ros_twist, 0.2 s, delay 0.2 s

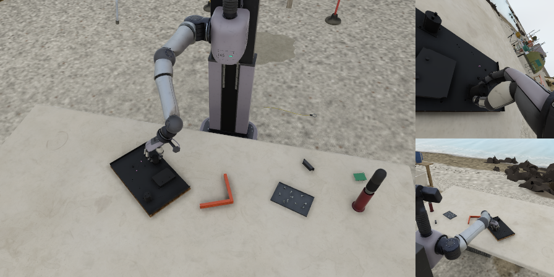R 642 -200 48, 0 0 -100, 36 -93 0, 21, tips 12 22 104, 20 56 105, 5 54 105, -8 36 47. Base. Camera 1398 211 1125, -64 -15 -76, -22 98 -1

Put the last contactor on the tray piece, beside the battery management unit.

twist: {linear: {x: 0.000, y: 0.005, z: -0.021}, angular: {x: 0.00, y: 0.00, z: 0.00}}
gripper: {position: 0.006}
thumb: {thumb_x: 0.000, thumb_y: 0.000, thumb_z: 0.000}
index: {index_x: 0.000, index_y: 0.000, index_z: 0.000}
middle: {middle_x: 0.000, middle_y: 0.000, middle_z: 0.000}
ring: {ring_x: 0.000, ring_y: 0.000, ring_z: 0.000}
cmd_vel: {linear: {x: 0.000, y: 0.000}, angular: {z: 0.00}}
